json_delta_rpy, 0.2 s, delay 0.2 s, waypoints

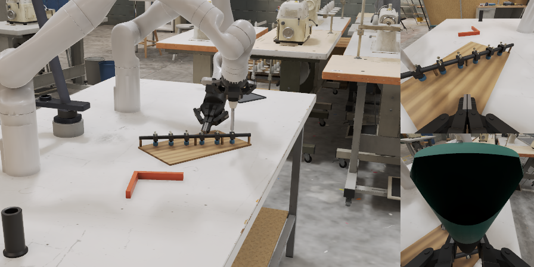R 540 75 928, -20 74 -64, 97 26 -1, 30. L 435 138 789, 1 -82 -58, -100 -1 -1, 0. Camera 946 -1486 1326, -30 90 -31, 95 32 1

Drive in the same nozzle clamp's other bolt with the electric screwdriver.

{"right": {"position": {"x": 0.4, "y": -0.2, "z": -3.8}, "rotation": {"roll": -0.1, "pitch": -0.5, "yaw": 0.3}, "grip": 0.00}, "left": {"position": {"x": -1.1, "y": 0.0, "z": -10.8}, "rotation": {"roll": 1.1, "pitch": 0.5, "yaw": 0.3}}}
